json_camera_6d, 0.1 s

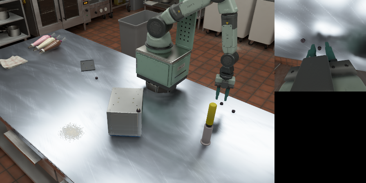R 454 31 1405, -3 87 49, -95 -17 24, 34. Camera 892, 0 -82 -57
{"arm": {"position": [0.454, 0.031, 1.405], "rotation": [-0.296, 0.459, -0.838, -0.955, -0.170, 0.244], "gripper": 0.034}}

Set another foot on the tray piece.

{"arm": {"position": [0.457, 0.031, 1.410], "rotation": [-0.263, 0.464, -0.846, -0.965, -0.151, 0.216], "gripper": 0.034}}
